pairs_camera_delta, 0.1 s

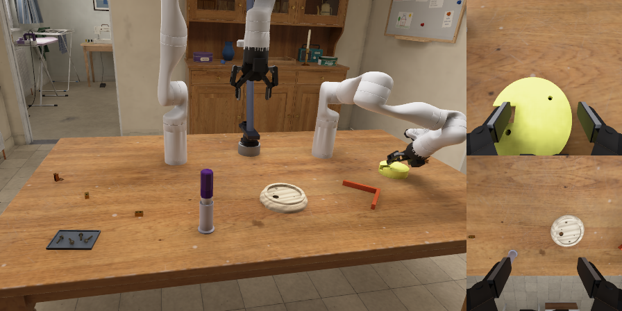R 62 -186 1038, -4 92 39, 98 -4 20, 85. L 678 26 1356, -11 37 92, 99 -1 12, 85. Camera 578, 4 -92 -39

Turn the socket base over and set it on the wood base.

R: position x=+0 y=+0 z=+0 | L: position x=-1 y=+7 z=+2 rotation rx=-0.4 ry=+0.0 rz=-0.1
